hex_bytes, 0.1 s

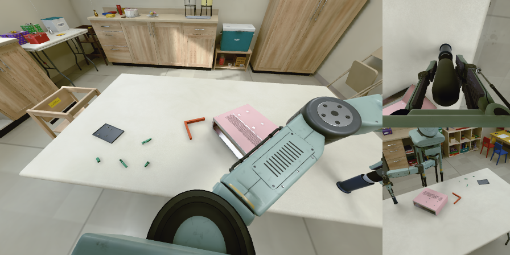R 648 422 165, 0 100 -1, -3 -1 -100, 39. Base. Camera 578, 0 75 66, 100 0 0

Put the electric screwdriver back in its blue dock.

80080080080080080098B800800800
